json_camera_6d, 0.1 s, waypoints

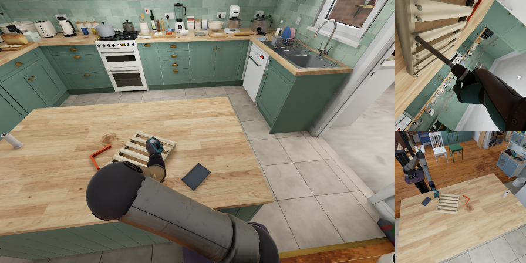R -191 49 827, 39 -57 73, -92 -17 36, 0, tips 35 64 102, 20 38 67, 5 37 67, -10 33 63, -22 32 60. Base. Camera 808, 0 -71 -71
{"arm": {"position": [-0.191, 0.049, 0.827], "rotation": [0.080, 0.805, 0.588, -0.919, -0.169, 0.356], "gripper": 0.000, "thumb": [0.035, 0.064, 0.102], "index": [0.020, 0.038, 0.067], "middle": [0.005, 0.037, 0.067], "ring": [-0.010, 0.033, 0.063], "little": [-0.022, 0.032, 0.060]}, "base": [0.000, 0.000, 0.000]}

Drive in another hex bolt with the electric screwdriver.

{"arm": {"position": [-0.190, 0.051, 0.828], "rotation": [0.083, 0.799, 0.595, -0.917, -0.173, 0.360], "gripper": 0.000, "thumb": [0.034, 0.065, 0.102], "index": [0.021, 0.046, 0.057], "middle": [0.005, 0.047, 0.059], "ring": [-0.011, 0.043, 0.054], "little": [-0.022, 0.042, 0.048]}, "base": [0.000, 0.001, 0.000]}
